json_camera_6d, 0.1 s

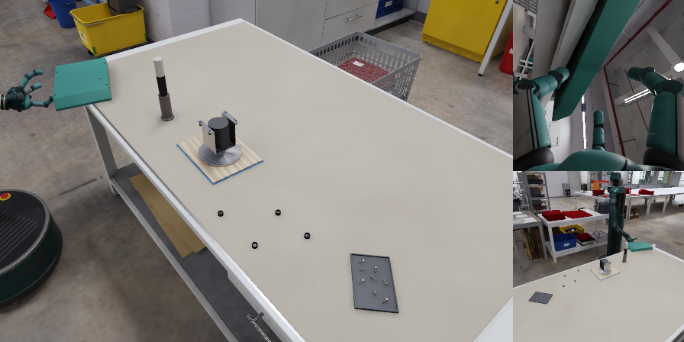R -830 -335 1538, 89 -46 -3, -34 -60 -72, 100, tips 0 -58 152, 50 29 153, -50 29 153. Base. Camera 813, 1 -74 -67
{"arm": {"position": [-0.830, -0.335, 1.538], "rotation": [-0.314, -0.649, 0.693, -0.343, -0.603, -0.721], "gripper": 0.100, "thumb": [0.000, -0.058, 0.152], "index": [0.050, 0.029, 0.153], "middle": [-0.050, 0.029, 0.153]}, "base": [0.000, 0.000, 0.000]}

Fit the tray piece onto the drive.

{"arm": {"position": [-0.814, -0.339, 1.543], "rotation": [-0.307, -0.651, 0.695, -0.343, -0.605, -0.718], "gripper": 0.100, "thumb": [0.000, -0.058, 0.152], "index": [0.050, 0.029, 0.152], "middle": [-0.050, 0.029, 0.152]}, "base": [0.000, 0.000, 0.000]}
